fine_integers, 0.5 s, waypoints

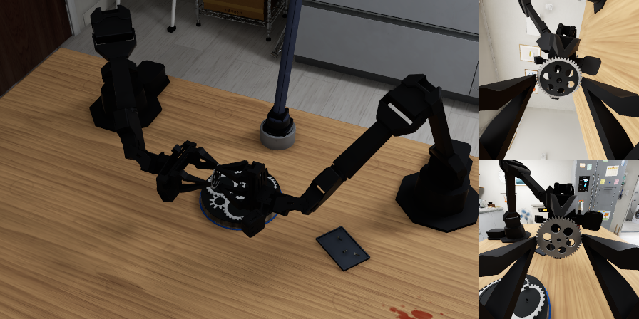R 388 -8 195, 0 100 0, 100 0 5, 57. L 391 14 198, -1 -100 0, -7 0 -100, 57. Camera 1323 502 1231, -66 -31 -68, -41 91 -1
38831,-796,19539,-11793,-12456,-12440,5679,39064,1365,19758,658,-21891,21814,5678

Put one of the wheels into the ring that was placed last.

38831,-795,19538,-11793,-12456,-12439,6600,39015,1359,19698,720,-21871,21726,5216
